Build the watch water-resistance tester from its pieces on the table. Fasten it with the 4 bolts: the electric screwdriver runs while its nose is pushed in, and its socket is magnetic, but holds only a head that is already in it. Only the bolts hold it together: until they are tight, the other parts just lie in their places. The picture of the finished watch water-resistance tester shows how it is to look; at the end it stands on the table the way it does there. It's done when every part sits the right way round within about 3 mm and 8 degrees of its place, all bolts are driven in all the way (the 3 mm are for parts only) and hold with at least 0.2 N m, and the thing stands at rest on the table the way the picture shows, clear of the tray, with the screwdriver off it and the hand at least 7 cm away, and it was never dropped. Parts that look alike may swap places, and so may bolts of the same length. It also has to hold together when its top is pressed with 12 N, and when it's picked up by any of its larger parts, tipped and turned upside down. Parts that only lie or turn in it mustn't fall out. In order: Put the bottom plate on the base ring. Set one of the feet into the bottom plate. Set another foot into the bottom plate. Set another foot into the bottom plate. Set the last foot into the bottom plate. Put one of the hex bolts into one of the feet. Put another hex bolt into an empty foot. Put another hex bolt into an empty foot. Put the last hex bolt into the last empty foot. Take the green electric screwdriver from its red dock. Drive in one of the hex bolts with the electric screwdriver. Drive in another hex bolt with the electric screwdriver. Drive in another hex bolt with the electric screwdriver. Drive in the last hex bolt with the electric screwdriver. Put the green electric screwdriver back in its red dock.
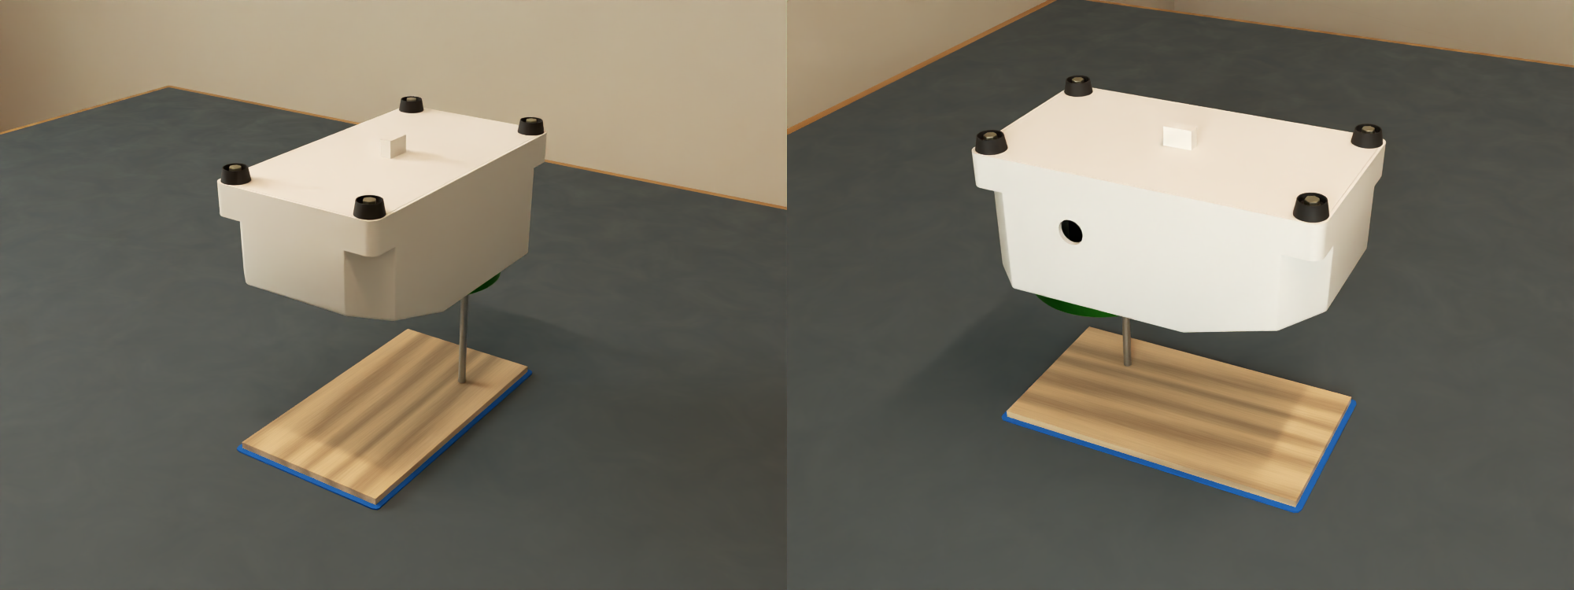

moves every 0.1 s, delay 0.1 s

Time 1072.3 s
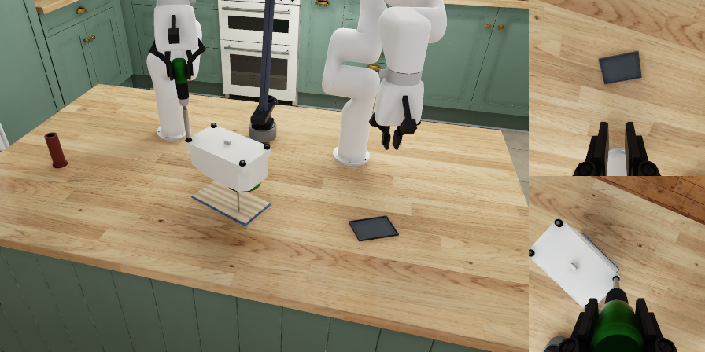C535 R448605510502596472400500492036e428565631 L577636478501600499400501499016e587564584

R500500500500516500500
R500500500500514500500
R500500501500509500500
hold
R500501501
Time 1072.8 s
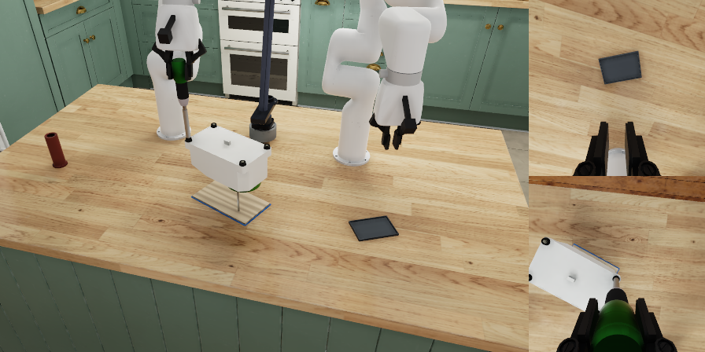C535 R448605510495596472402500517036e431566630 L577636478501600499400501499016e587564584

R499501500
hold
R499501501
hold
hold
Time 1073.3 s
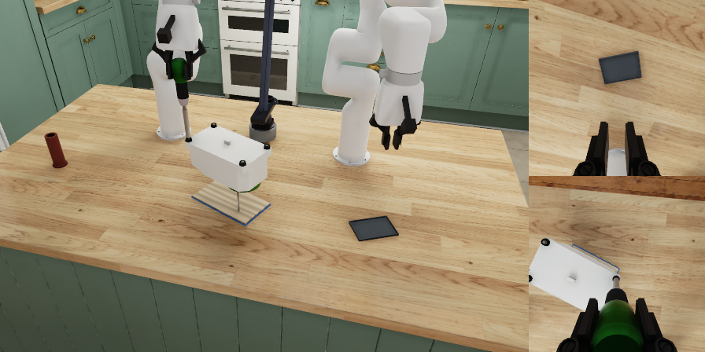C535 R448605511495596472402500518036e431566631 L577636478501600499400501499016e587564584

hold
R500500500
hold
hold
Re483496496
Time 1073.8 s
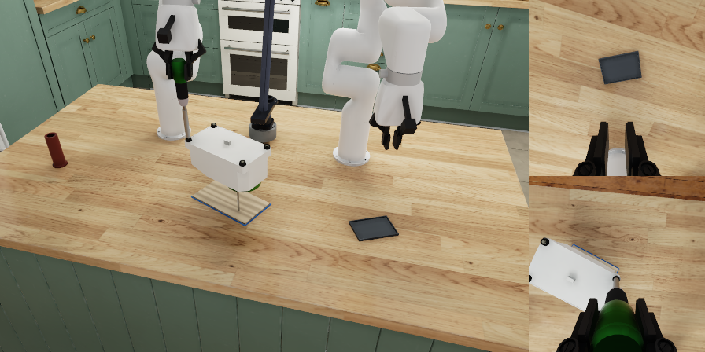C535 R448605511495596472402500518036e431566631 L577636478501600499400501499016e587564584

hold
hold
hold
R500502500
R500503500
R500505500
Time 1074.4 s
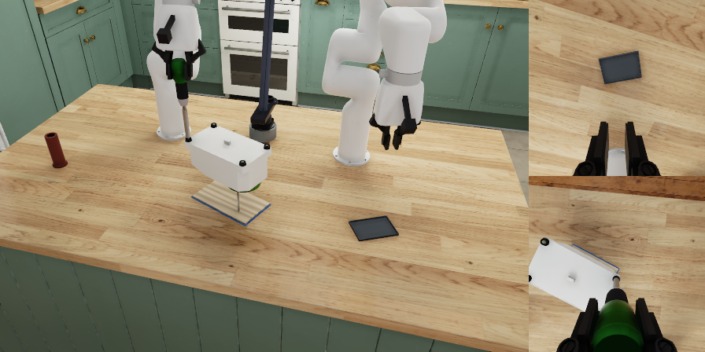C535 R448605511495596472402500518036e427565630 L577636478501600499400501499016e587564584

R500505500
R500505500
R500505500
R500506500
hold
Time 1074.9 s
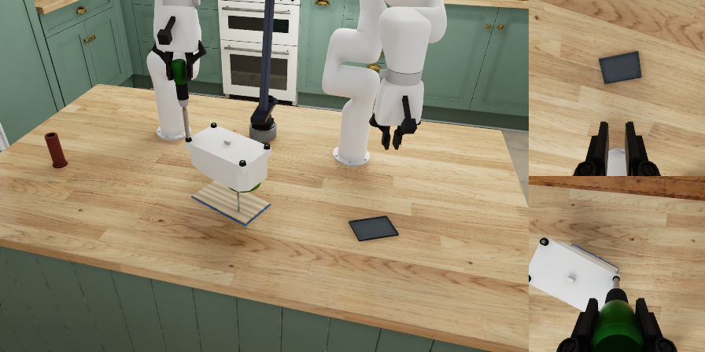C535 R448606511495596472402500518036e427565630 L577636478501600499400501499016e587564584

R500506500
hold
R500506500500500500500
hold
hold
